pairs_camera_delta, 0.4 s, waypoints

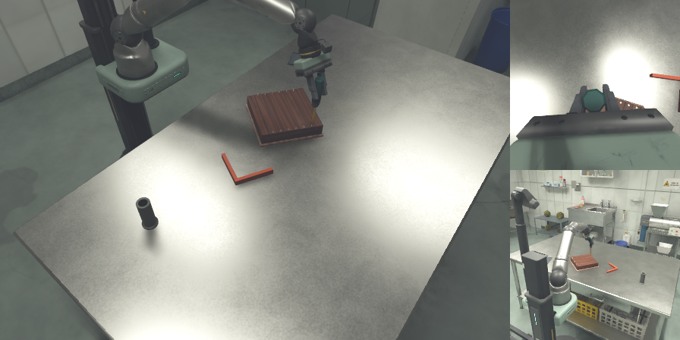R 206 -244 1203, 28 88 39, -81 43 -39, 28. Base. Camera 933, 0 -66 -75

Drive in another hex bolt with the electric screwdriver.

position x=+0 y=+1 z=+7 rotation rx=+0.1 ry=+0.1 rz=+0.0 grip=-28 | base forward=+0 left=+0 turn_left=+0.0
